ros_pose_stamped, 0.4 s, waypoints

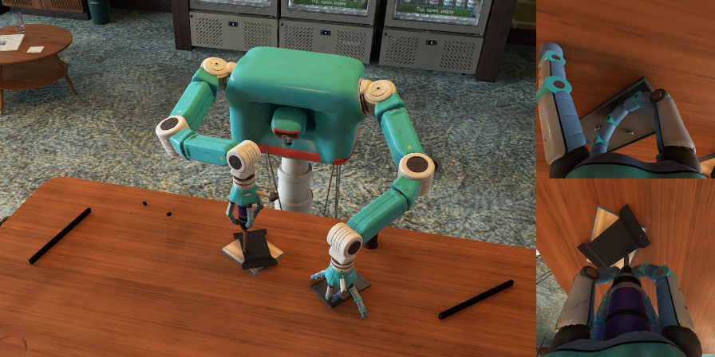R 484 -27 152, 0 0 -100, 62 -78 0, 28, tips 0 -19 123, 20 0 122, 0 22 122, -20 0 122. L 562 266 4, 0 0 -100, 86 -50 0, 0, tips 0 6 110, 92 0 112, 0 -6 111, -93 0 112. Base. Camera 1620 368 1156, -78 -23 -58, -28 96 1
right_pose: {position: {x: 0.4844, y: -0.0273, z: 0.1525}, orientation: {x: -0.944, y: -0.331, z: 0.001, w: 0.002}}
right_gripper: {position: 0.0275}
right_thumb: {thumb_x: 0.0000, thumb_y: -0.0185, thumb_z: 0.1228}
right_index: {index_x: 0.0205, index_y: 0.0000, index_z: 0.1222}
right_middle: {middle_x: 0.0000, middle_y: 0.0224, middle_z: 0.1224}
right_ring: {ring_x: -0.0203, ring_y: 0.0000, ring_z: 0.1222}
left_pose: {position: {x: 0.5620, y: 0.2662, z: 0.0039}, orientation: {x: -0.867, y: -0.498, z: 0.002, w: 0.002}}
left_gripper: {position: 0.0000}
left_thumb: {thumb_x: 0.0000, thumb_y: 0.0057, thumb_z: 0.1105}
left_index: {index_x: 0.0924, index_y: 0.0000, index_z: 0.1116}
left_middle: {middle_x: 0.0000, middle_y: -0.0057, middle_z: 0.1106}
left_ring: {ring_x: -0.0926, ring_y: 0.0000, ring_z: 0.1116}
base: {forward: 0.0000, left: 0.0000, turn_left: 0.000}

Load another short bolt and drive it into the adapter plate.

right_pose: {position: {x: 0.4840, y: -0.0274, z: 0.1539}, orientation: {x: -0.944, y: -0.331, z: 0.001, w: 0.002}}
right_gripper: {position: 0.0123}
right_thumb: {thumb_x: -0.0010, thumb_y: 0.0045, thumb_z: 0.1092}
right_index: {index_x: -0.0155, index_y: 0.0090, index_z: 0.0942}
right_middle: {middle_x: -0.0030, middle_y: -0.0186, middle_z: 0.0884}
right_ring: {ring_x: 0.0187, ring_y: 0.0090, ring_z: 0.0892}
left_pose: {position: {x: 0.5618, y: 0.2659, z: 0.0132}, orientation: {x: -0.867, y: -0.498, z: 0.001, w: 0.001}}
left_gripper: {position: 0.0005}
left_thumb: {thumb_x: 0.0000, thumb_y: 0.0047, thumb_z: 0.1095}
left_index: {index_x: 0.0863, index_y: 0.0000, index_z: 0.1165}
left_middle: {middle_x: 0.0000, middle_y: -0.0036, middle_z: 0.1086}
left_ring: {ring_x: -0.0863, ring_y: 0.0000, ring_z: 0.1165}
